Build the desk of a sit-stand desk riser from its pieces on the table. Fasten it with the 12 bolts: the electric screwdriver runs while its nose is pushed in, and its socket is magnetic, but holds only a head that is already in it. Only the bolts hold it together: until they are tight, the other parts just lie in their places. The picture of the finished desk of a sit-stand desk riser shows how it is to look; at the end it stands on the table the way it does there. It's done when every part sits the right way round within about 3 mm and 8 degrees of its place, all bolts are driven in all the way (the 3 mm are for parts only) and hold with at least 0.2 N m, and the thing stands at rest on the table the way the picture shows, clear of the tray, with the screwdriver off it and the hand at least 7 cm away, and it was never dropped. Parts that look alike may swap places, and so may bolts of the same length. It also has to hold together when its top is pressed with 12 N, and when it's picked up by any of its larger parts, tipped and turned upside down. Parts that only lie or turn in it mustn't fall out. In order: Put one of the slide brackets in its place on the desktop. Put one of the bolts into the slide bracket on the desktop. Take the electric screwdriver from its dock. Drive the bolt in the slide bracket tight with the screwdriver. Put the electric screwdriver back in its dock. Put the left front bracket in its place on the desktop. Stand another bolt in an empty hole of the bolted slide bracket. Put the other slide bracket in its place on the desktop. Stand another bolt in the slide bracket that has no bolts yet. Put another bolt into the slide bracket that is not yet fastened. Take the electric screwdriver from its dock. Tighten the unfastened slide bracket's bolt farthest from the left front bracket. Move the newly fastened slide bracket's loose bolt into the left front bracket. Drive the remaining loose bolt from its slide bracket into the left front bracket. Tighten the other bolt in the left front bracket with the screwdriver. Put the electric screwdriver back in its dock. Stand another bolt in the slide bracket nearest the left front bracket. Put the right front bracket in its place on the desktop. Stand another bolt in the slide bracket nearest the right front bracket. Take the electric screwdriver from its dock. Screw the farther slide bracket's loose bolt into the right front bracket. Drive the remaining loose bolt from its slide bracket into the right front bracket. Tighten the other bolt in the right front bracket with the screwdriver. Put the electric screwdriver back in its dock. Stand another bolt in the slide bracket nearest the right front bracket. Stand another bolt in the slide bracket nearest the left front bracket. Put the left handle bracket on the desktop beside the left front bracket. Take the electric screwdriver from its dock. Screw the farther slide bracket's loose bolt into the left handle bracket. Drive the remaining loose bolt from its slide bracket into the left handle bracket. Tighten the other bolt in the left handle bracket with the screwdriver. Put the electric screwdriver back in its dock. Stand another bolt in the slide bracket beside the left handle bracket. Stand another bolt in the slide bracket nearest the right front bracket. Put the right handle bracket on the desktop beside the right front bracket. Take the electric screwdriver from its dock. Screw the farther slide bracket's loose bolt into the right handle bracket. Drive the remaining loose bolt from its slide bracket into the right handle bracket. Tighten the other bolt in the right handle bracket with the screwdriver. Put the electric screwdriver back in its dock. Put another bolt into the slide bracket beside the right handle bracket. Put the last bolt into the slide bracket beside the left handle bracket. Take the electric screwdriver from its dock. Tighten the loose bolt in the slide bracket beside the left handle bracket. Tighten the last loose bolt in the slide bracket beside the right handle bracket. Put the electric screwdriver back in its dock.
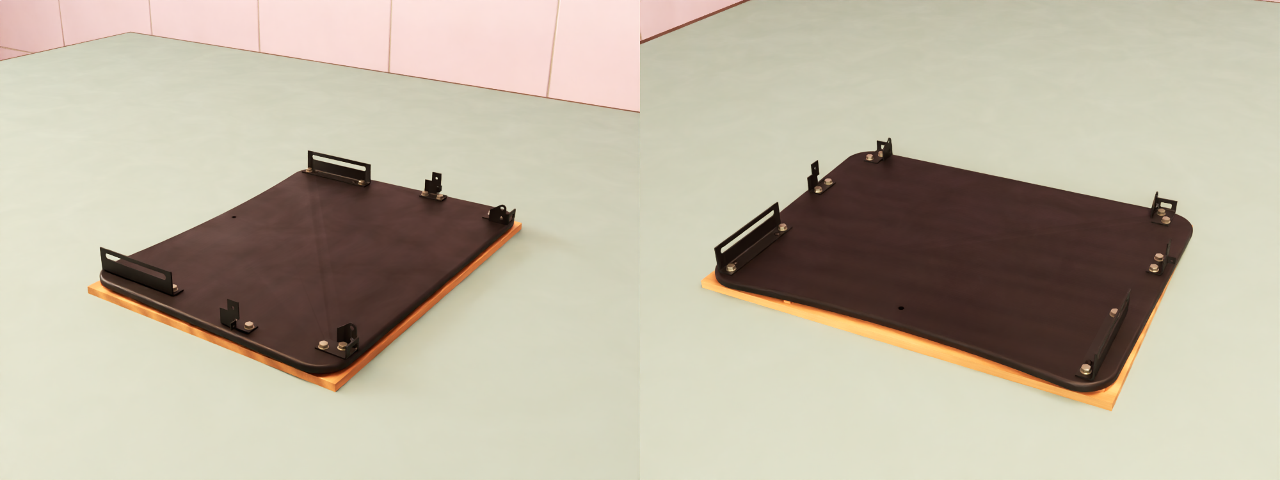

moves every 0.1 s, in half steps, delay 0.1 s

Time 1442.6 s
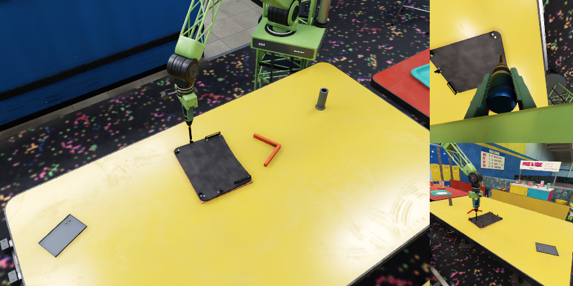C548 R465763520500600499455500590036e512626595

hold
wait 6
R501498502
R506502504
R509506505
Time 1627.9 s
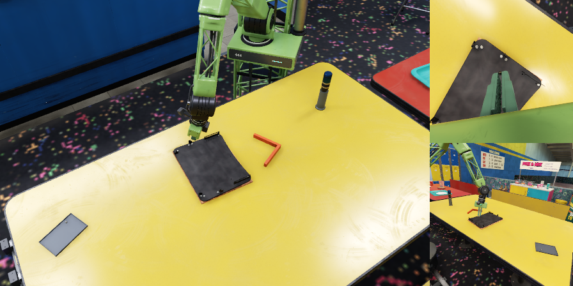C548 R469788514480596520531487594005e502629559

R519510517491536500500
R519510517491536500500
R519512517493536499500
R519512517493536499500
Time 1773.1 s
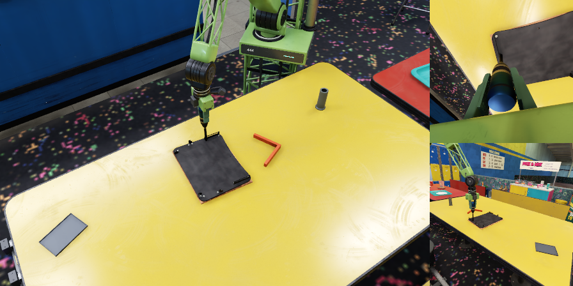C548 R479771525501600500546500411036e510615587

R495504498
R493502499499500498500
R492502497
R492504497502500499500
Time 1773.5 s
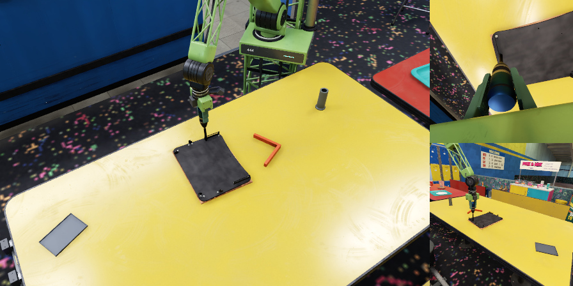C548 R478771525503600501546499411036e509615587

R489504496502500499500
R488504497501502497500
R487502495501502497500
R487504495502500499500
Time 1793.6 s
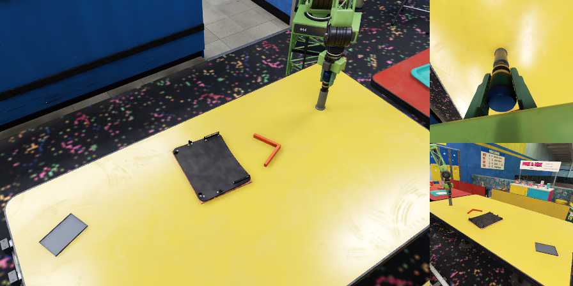C548 R617773581498600498568500427036e625606634

hold
R503500501
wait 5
R503500501
hold
R503502501500500500515
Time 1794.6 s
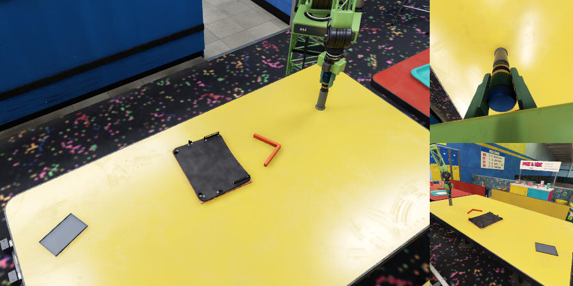C548 R616774581497600498568500427036e625607633

R503502501500500500514
hold
R503502501501500497500
hold
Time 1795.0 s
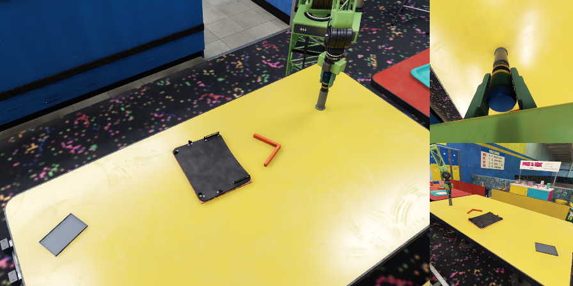C548 R616774581497600498568501427036e626607633

hold
hold
hold
hold
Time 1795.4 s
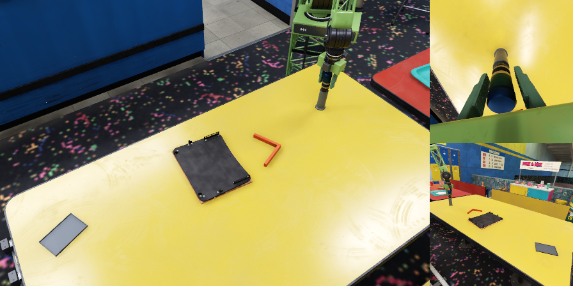C548 R617774581498600498568500427050e625607633

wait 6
R500498500500500500504
R500490500
R500478500
R500460500
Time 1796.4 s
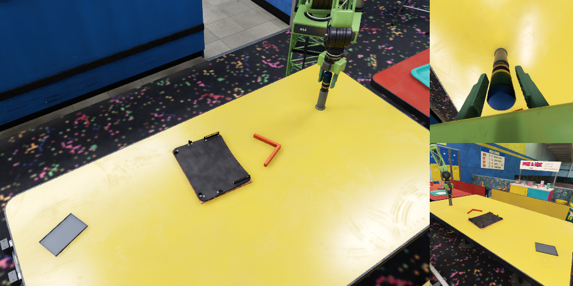C548 R617772581498600498568500427054e625607634

R499444498500500500504
R497438499
R498444501
R500458500
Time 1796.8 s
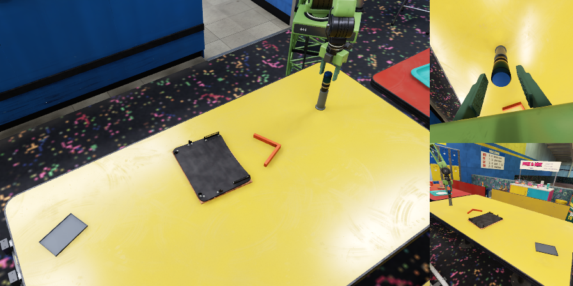C548 R616761581498600498568500427058e626600642

R500470500
R499482498
R498494501500500500505
R500500500
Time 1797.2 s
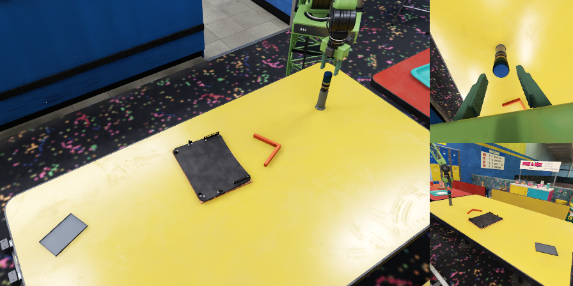C548 R616755581498600498568500427059e627597648

R500502500500500500496
R500500500
hold
hold
hold
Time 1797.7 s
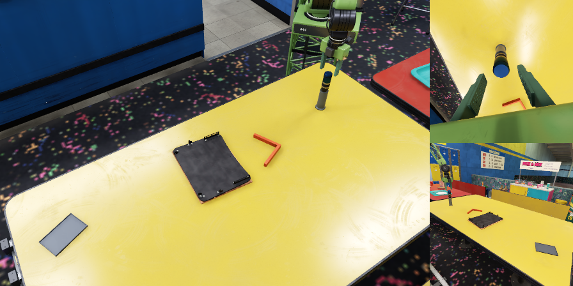C548 R616755581498600498568500427063e627597648

hold
hold
hold
hold
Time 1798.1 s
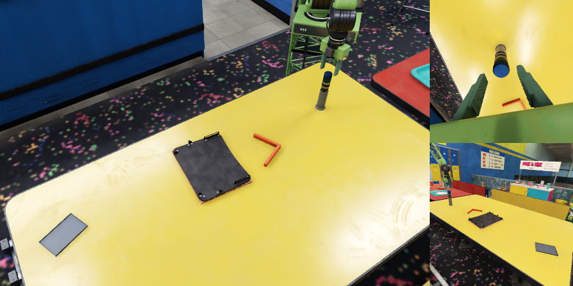C548 R616755581498600498568500427060e627597648

hold
hold
hold
hold
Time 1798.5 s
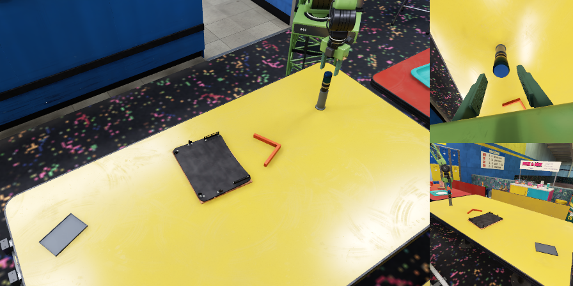C548 R616755581498600498568500427060e627597648

done
